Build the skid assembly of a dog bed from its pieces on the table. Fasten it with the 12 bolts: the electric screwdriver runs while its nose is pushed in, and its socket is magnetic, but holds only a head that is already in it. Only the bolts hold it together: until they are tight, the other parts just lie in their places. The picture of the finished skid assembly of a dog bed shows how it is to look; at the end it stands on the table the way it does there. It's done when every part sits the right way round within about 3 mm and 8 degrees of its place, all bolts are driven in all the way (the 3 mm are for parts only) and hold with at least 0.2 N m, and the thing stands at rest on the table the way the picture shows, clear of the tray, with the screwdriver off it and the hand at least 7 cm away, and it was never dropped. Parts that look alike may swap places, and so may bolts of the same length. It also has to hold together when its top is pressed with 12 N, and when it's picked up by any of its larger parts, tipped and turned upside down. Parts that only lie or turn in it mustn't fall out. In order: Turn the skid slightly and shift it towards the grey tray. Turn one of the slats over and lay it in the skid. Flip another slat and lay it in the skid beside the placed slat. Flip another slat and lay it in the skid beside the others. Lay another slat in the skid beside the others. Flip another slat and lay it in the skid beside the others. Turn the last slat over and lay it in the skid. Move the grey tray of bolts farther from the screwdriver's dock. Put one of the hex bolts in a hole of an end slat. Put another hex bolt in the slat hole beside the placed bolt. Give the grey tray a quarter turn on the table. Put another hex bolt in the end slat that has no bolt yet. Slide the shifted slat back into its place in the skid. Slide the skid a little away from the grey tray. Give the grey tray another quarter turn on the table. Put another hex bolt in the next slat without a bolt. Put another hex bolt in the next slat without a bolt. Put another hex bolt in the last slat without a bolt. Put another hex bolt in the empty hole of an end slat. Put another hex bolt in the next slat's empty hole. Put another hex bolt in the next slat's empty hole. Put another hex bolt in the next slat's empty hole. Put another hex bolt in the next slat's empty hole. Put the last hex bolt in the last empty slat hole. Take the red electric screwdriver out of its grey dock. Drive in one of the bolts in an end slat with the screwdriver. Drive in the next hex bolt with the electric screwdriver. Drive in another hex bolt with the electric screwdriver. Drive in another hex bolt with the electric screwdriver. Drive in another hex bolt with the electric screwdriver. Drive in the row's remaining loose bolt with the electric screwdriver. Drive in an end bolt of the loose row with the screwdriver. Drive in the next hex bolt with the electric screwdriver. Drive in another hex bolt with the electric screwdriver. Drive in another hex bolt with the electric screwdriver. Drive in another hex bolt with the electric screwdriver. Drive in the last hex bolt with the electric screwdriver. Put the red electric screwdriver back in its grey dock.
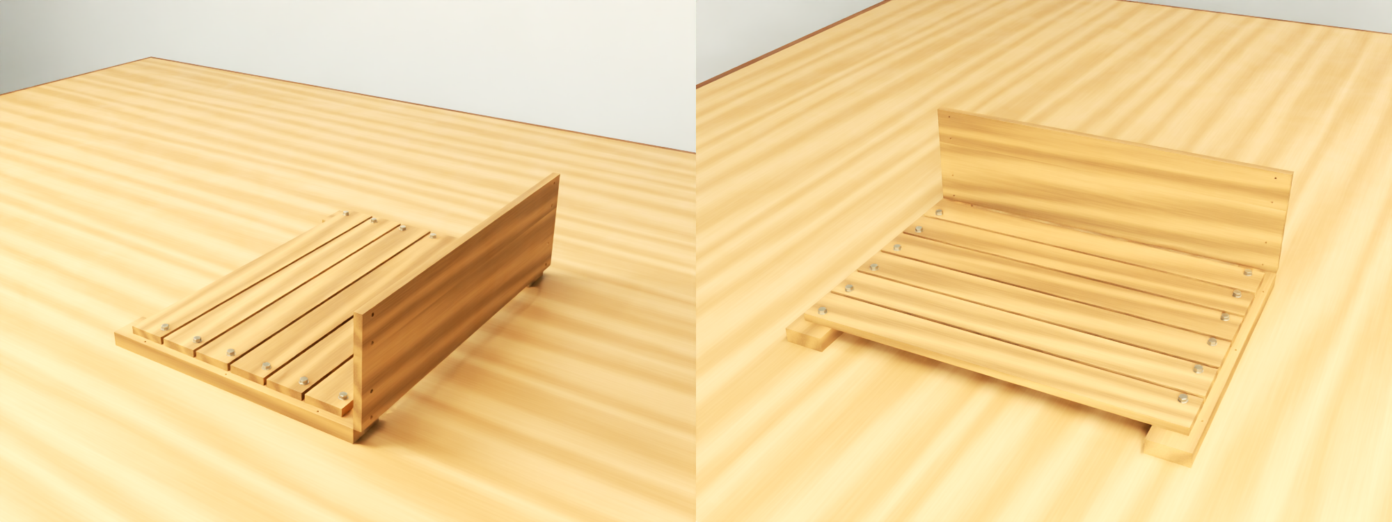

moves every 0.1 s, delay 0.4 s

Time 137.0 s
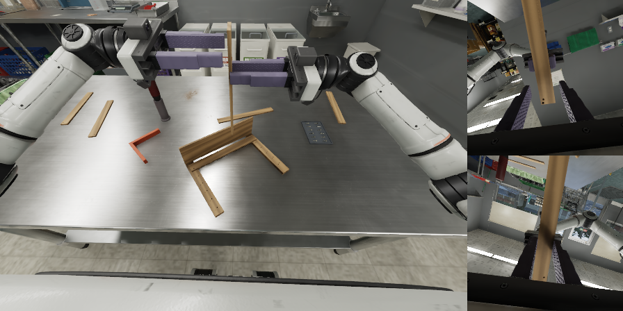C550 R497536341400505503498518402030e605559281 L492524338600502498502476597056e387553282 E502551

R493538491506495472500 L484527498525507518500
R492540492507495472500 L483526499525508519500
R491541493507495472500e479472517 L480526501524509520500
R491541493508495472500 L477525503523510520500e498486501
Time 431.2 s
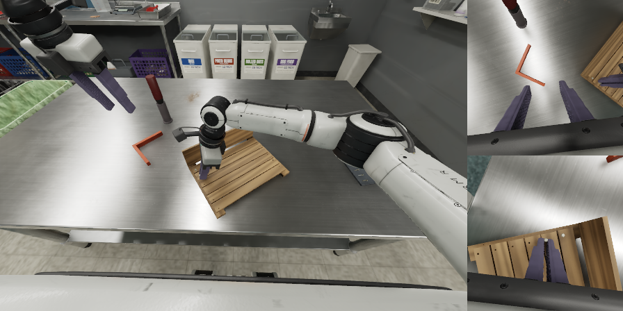C550 R473619324473596494477499597006e560549300 L420564344507598520597498477056e377522274 E502551

hold
R499502500500501500500
hold
R499502499
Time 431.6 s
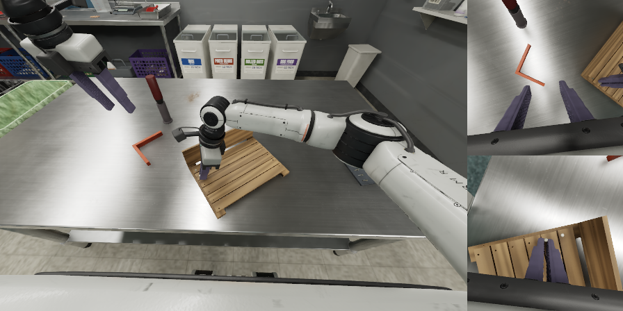C550 R473619324474596494478500598006e559549300 L420563344507598520597498477056e377522274 E502551

R499502498
R499502497
R498502497
R498502496
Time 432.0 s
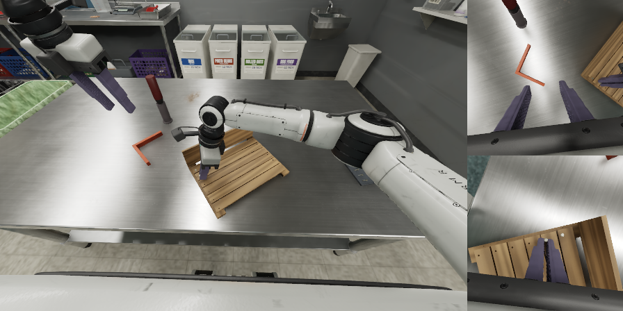C550 R473619324474596494479500598006e559549300 L419563344507598520597498477056e377522274 E502551

hold
R496501495
hold
R496502495
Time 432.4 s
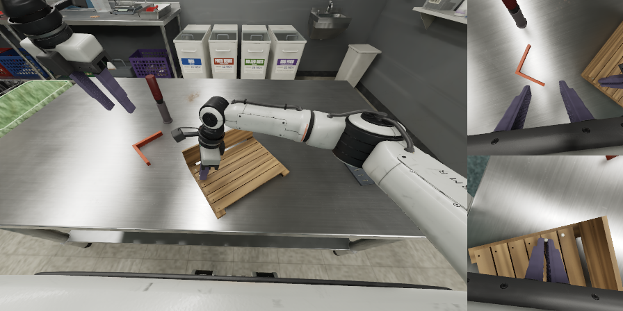C550 R473619324474596495479500598006e559549300 L419563344507598520597498477056e377522274 E502551

R497502497499500501500
R498502498499501501500
hold
R499501499
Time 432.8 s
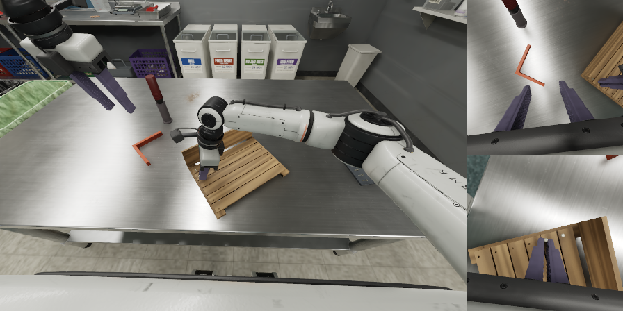C550 R473619323474597495480500598006e559549300 L419563344507598520597498477056e377522274 E502551

hold
R500502500
R500502500500501500500
hold
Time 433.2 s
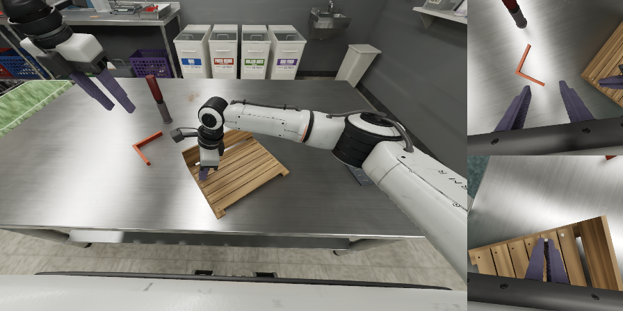C550 R473619323474596495481500598006e559549300 L420563344507598520597498477056e377522274 E502551

hold
R499502500
R498502500
hold
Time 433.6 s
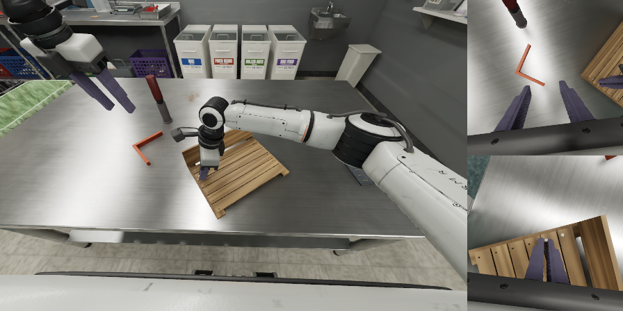C550 R473619323474596495481500598006e559549300 L420563344507598520597498477056e377522274 E502551

R497501501
R495501501
hold
hold
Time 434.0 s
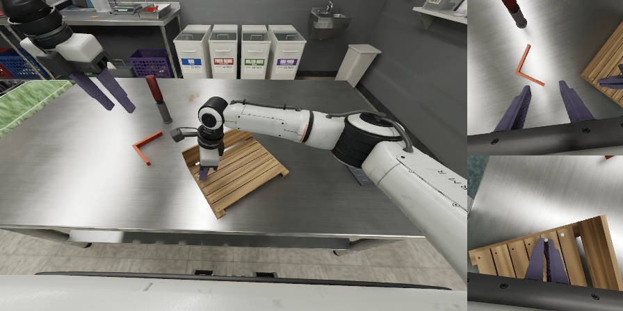C550 R472619324474597495482500598006e559549300 L419563344507598520597498477056e377522274 E502551

hold
R498501500
R499501500
R500501500
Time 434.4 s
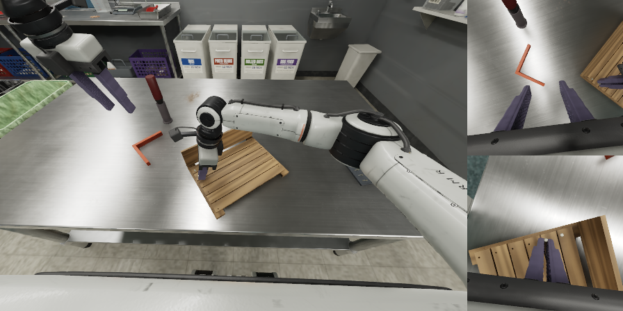C550 R472619324475597495482500598006e558549300 L419563344507598520597498477056e377522274 E502551

hold
R500502499
R501502499
R500502500
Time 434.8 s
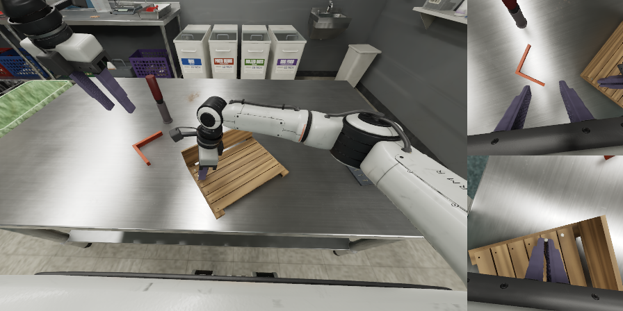C550 R472619324474596495482500598006e558549300 L420563344507598520597498477056e377522274 E502551

R499502501
hold
R499502502
R499502503
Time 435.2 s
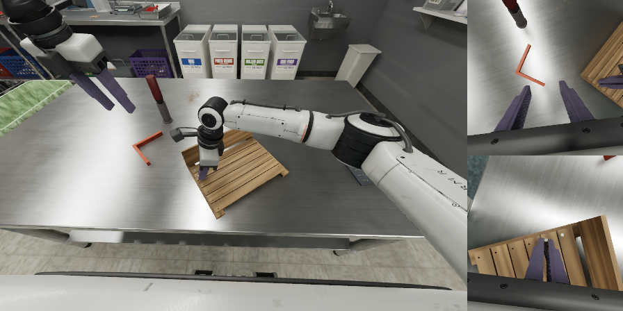C550 R472619324474596495481500598006e559549300 L420563344507598520597498477056e377522274 E502551

R498502504
R499501505
hold
hold
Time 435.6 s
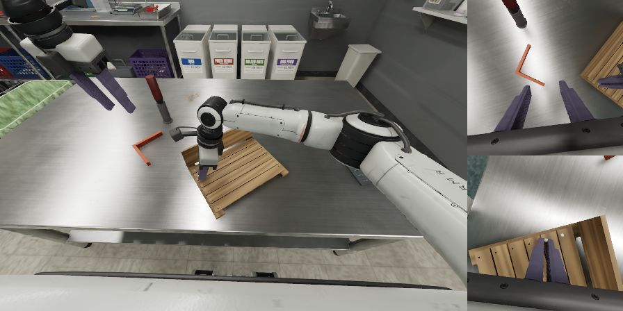C550 R472619324474596494481501598006e558549301 L419563344507598520597498477056e377522274 E502551

R501502501
R501502501501500500500
R501502500500499500500
hold
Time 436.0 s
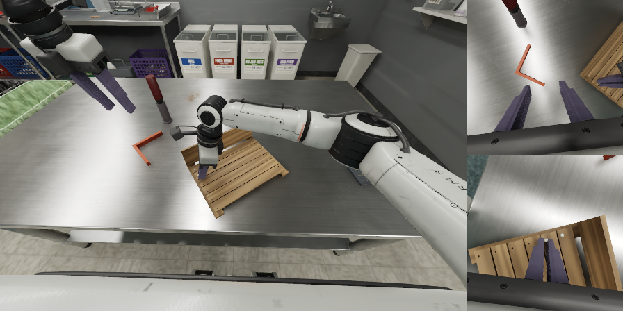C550 R472619325474596494481501598006e558549300 L419563344507598520597498477056e377522274 E502551

hold
hold
R502502501
R502502502
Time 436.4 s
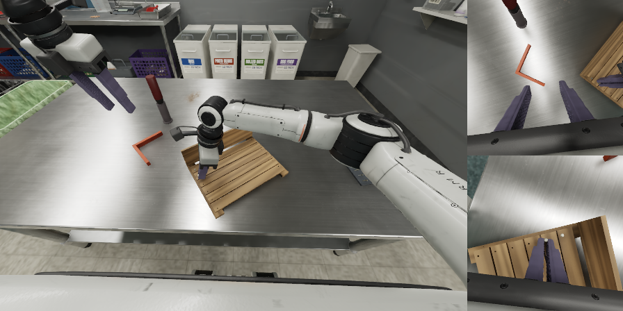C550 R472619324473596494480500598006e558549300 L420563344507598520597498477056e377522274 E502551

hold
R503502503
R503502504
R504503504
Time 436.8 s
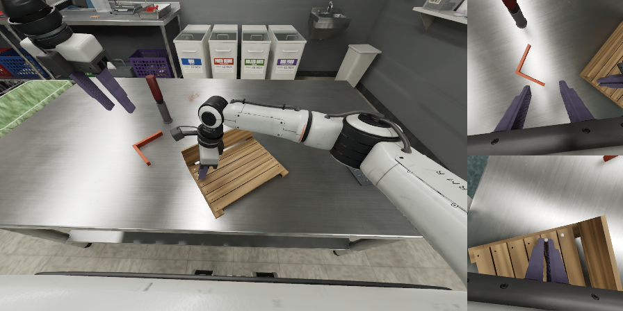C550 R472619325473596494480500598006e558549300 L420563344507598520597498477056e377522274 E502551

R505502505
R505502504
R504503503
R503503501
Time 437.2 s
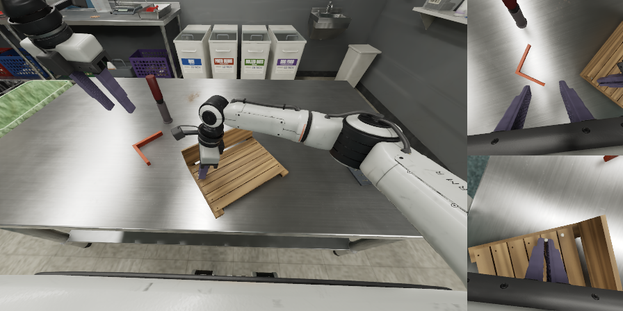C550 R472619325473596494480501598006e558550300 L420563344507598520597498477056e377522274 E502551

R502502501
R501502500
R501503500
R500503500
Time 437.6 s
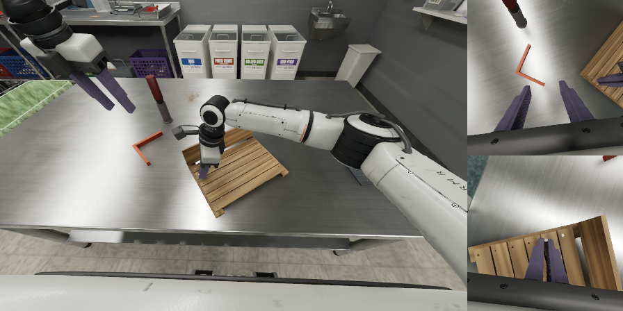C550 R472619325473596494480500598006e559550300 L420563344507598520597498477056e377522274 E502551

R500502500
hold
hold
R501502500
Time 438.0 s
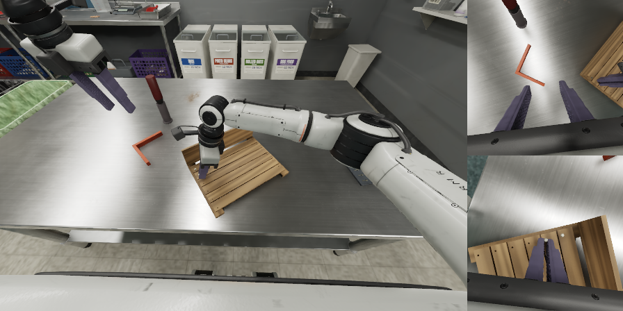C550 R472619325473596495480500598006e558549300 L419563344507598520597498477056e377522274 E502551

R502502500
hold
R503502500
R504502499
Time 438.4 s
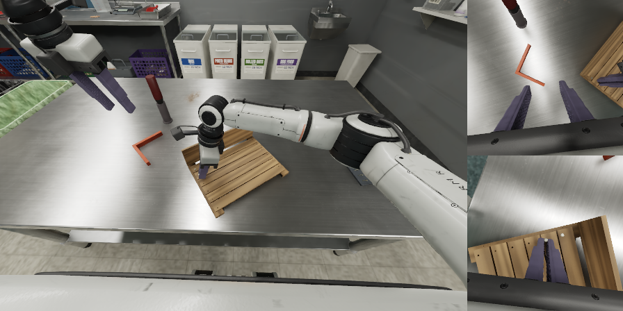C550 R472619325474596495480500598006e558549300 L420563344507598520597498477056e377522274 E502551

R505502500
R506503499
hold
hold
